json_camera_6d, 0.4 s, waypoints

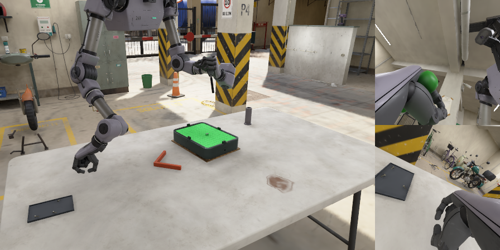R -419 198 1133, -3 93 37, -100 -2 -2, 1, tips 15 35 108, 22 58 110, 5 44 74, -11 40 66, -27 38 60. L 44 -305 1298, -96 -7 -26, -26 46 85, 0, tips 15 -22 123, 19 -28 114, 5 -43 76, -11 -39 74, -26 -36 72. Base. Camera 641, -1 -93 -37
{"right": {"position": [-0.419, 0.198, 1.133], "rotation": [0.013, 0.368, -0.930, -1.000, -0.019, -0.021], "gripper": 0.001, "thumb": [0.015, 0.035, 0.108], "index": [0.022, 0.058, 0.110], "middle": [0.005, 0.044, 0.074], "ring": [-0.011, 0.040, 0.066], "little": [-0.027, 0.038, 0.060]}, "left": {"position": [0.044, -0.305, 1.298], "rotation": [-0.059, -0.884, 0.464, -0.259, 0.462, 0.848], "gripper": 0.000, "thumb": [0.015, -0.022, 0.123], "index": [0.019, -0.028, 0.114], "middle": [0.005, -0.043, 0.076], "ring": [-0.011, -0.039, 0.074], "little": [-0.026, -0.036, 0.072]}, "base": [0.000, 0.000, 0.000]}

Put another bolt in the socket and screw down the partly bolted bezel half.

{"right": {"position": [-0.419, 0.198, 1.132], "rotation": [0.013, 0.369, -0.930, -1.000, -0.019, -0.021], "gripper": 0.001, "thumb": [0.015, 0.035, 0.108], "index": [0.022, 0.058, 0.110], "middle": [0.005, 0.044, 0.074], "ring": [-0.011, 0.040, 0.066], "little": [-0.027, 0.038, 0.060]}, "left": {"position": [0.044, -0.305, 1.297], "rotation": [-0.063, -0.883, 0.465, -0.253, 0.465, 0.848], "gripper": 0.000, "thumb": [0.020, -0.040, 0.120], "index": [0.018, -0.013, 0.101], "middle": [0.005, -0.042, 0.073], "ring": [-0.011, -0.041, 0.066], "little": [-0.027, -0.037, 0.059]}, "base": [0.060, -0.086, -0.099]}
